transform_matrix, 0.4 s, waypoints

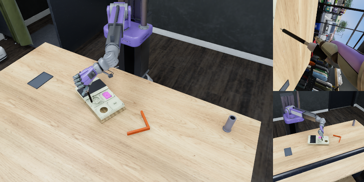R 813 215 211, 22 -84 -50, 97 24 1, 0, tips 66 95 79, 21 41 85, 5 34 80, -11 32 76, -27 40 72. Base. Camera 1405 922 1021, -62 -34 -71, -50 87 1
matrix: -0.114 0.970 0.215 0.813 0.485 0.243 -0.840 0.215 -0.867 0.009 -0.498 0.211; gripper: 0.000; thumb: 0.066 0.095 0.079; index: 0.021 0.041 0.085; middle: 0.005 0.034 0.080; ring: -0.011 0.032 0.076; little: -0.027 0.040 0.072
base: 0.000 0.000 0.000

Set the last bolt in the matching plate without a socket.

matrix: -0.211 0.879 0.428 0.800 0.242 0.471 -0.848 0.345 -0.947 -0.076 -0.312 0.211; thumb: 0.065 0.096 0.079; index: 0.021 0.040 0.081; middle: 0.005 0.034 0.074; ring: -0.011 0.031 0.071; little: -0.027 0.039 0.070
